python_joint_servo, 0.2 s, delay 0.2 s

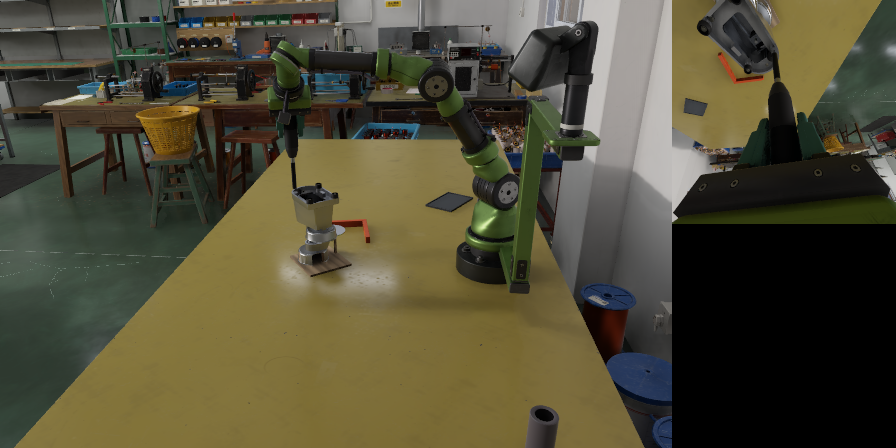R joints -30 29 -28 59 -55 107 45, 494 -7 352, 16 -55 -82, 96 28 1, 37. Camera 173 1244 648, 16 -91 -39, -99 -16 -4
arm.servo_j([-0.523, 0.499, -0.491, 1.030, -0.960, 1.865, 0.784])
arm.gripper.move(0.037)

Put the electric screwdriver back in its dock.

arm.servo_j([-0.522, 0.506, -0.491, 1.018, -0.961, 1.873, 0.779])
arm.gripper.move(0.000)
